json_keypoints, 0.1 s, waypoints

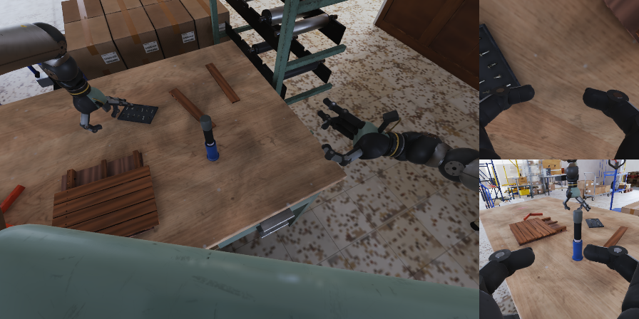R 470 -155 270, 2 100 1, 100 -2 1, 48, tips 0 -34 129, 23 99 132, 0 32 131, -23 99 132. L 571 553 100, 2 -1 -100, -91 42 -2, 47, tips 0 33 129, 23 -102 129, 0 -32 131, -23 -103 129. Base. Camera 123 3 693, 51 7 -86, 14 -99 -1
{"right": {"points": [467.0, -275.0, 269.0, 435.7, -154.3, 269.9, 503.5, -155.8, 270.2], "thumb": [0.0, -33.7, 129.2], "index": [23.0, 99.2, 132.2], "middle": [0.0, 31.8, 130.5], "ring": [-23.0, 99.2, 132.2]}, "left": {"points": [568.8, 553.7, 219.5, 540.1, 567.2, 99.0, 601.1, 538.6, 100.1], "thumb": [0.0, 33.1, 129.1], "index": [23.0, -102.4, 129.0], "middle": [0.0, -32.0, 130.7], "ring": [-23.0, -102.7, 129.2]}, "base": [0.0, 0.0, 0.000]}

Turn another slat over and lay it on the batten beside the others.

{"right": {"points": [469.5, -271.3, 268.9, 437.8, -150.6, 269.2, 506.4, -152.1, 269.8], "thumb": [0.0, -34.0, 129.3], "index": [23.0, 102.6, 128.9], "middle": [0.0, 33.0, 130.6], "ring": [-23.0, 103.1, 128.5]}, "left": {"points": [570.5, 557.1, 216.2, 542.0, 569.8, 95.5, 603.0, 541.3, 96.9], "thumb": [0.0, 32.5, 129.1], "index": [23.0, -102.1, 129.1], "middle": [0.0, -31.3, 130.6], "ring": [-23.0, -102.0, 129.6]}, "base": [36.8, -46.5, -0.164]}
